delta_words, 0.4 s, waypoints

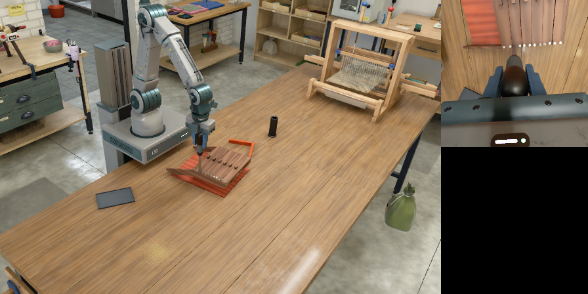R -45 875 1337, 0 100 4, 86 2 -51, 34. Base. Camera 1863, 2 55 83, 100 -4 0

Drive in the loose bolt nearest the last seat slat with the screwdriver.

R right 1 down 4 away 8 tipnear 3 close 10 B500500500
